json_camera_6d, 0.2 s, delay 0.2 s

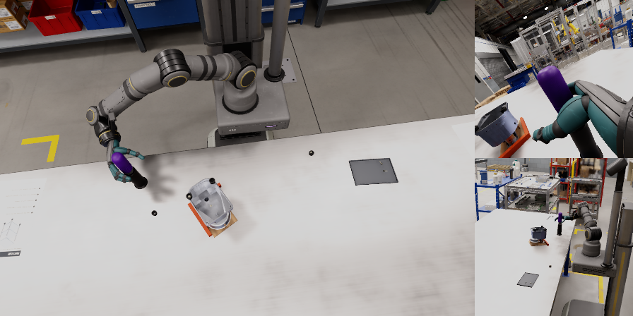R -324 30 821, 89 45 9, -38 82 -43, 67, tips 13 0 104, 18 79 105, 3 79 105. Base. Camera 870, -4 -46 -89
{"arm": {"position": [-0.324, 0.030, 0.821], "rotation": [0.265, -0.344, -0.901, -0.376, 0.823, -0.425], "gripper": 0.067, "thumb": [0.013, 0.000, 0.104], "index": [0.018, 0.079, 0.105], "middle": [0.003, 0.079, 0.105]}, "base": [0.000, 0.000, 0.000]}

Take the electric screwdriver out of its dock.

{"arm": {"position": [-0.316, 0.033, 0.819], "rotation": [0.265, -0.344, -0.901, -0.374, 0.824, -0.425], "gripper": 0.059, "thumb": [0.012, 0.003, 0.104], "index": [0.018, 0.076, 0.105], "middle": [0.003, 0.077, 0.105]}, "base": [0.000, 0.000, 0.000]}
